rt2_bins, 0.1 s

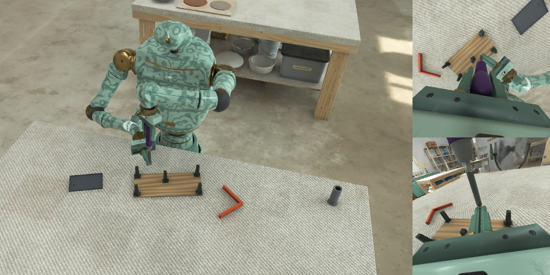R 500 2 131, 81 56 -17, 57 -82 0, 2. L 509 8 298, 1 -1 -100, -56 -83 0, 35. Base. Camera 1794 445 1441, -76 -12 -65, -21 98 7

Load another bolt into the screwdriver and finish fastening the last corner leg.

0 127 128 128 126 131 128 254 128 128 128 128 128 167 197 128 128 128
